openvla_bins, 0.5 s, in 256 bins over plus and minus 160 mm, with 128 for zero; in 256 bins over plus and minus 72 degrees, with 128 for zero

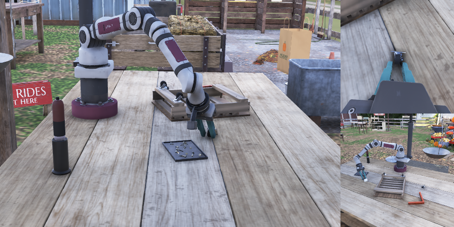R 121 64 1418, 25 61 75, 90 14 -41, 23. Camera 475, 2 -96 -28

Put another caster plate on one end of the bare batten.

128 128 128 128 128 128 18
